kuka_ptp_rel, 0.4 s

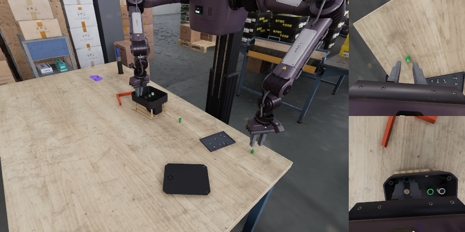R joints 82 17 -126 81 -62 -9 -123, 465 -159 853, 4 -22 -97, -99 -16 0, 13. L joints 46 86 -100 93 -36 -5 -25, 263 506 817, -1 0 -100, 87 -49 0, 27. Torso joints 863. Base. Camera 958 787 1394, -52 -65 -55, -78 63 1

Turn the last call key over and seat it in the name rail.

R: PTP_REL {A1 -0.03, A2 0.23, A3 0.25, A4 0.23, A5 0.43, A6 0.13, A7 -0.12}
R: GRIP(0.0)
L: PTP_REL {A1 0.01, A2 -0.02, A3 0.00, A4 -0.06, A5 -0.02, A6 0.05, A7 -0.02}
